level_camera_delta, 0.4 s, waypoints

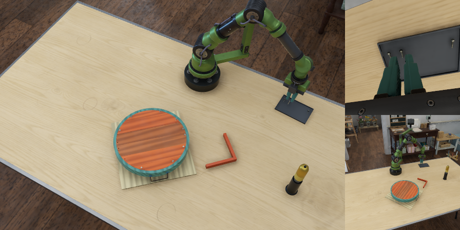R 522 1419 1064, 0 100 0, 81 0 -59, 12. Camera 1468, 0 83 56, 100 1 0

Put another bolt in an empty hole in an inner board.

R507533511
